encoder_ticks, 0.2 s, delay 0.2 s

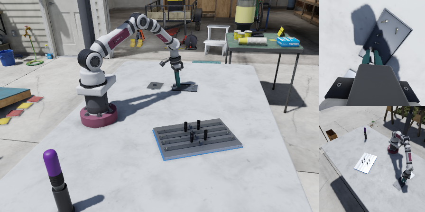R joints -55 60 69 -19 52 18, 319 432 776, 11 5 -99, 44 -90 0, 12. Camera 501 -946 1355, -19 87 -46, 98 20 -3
1421,2735,2835,1835,2637,2258,12

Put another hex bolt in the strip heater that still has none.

1422,2735,2833,1834,2641,2255,0
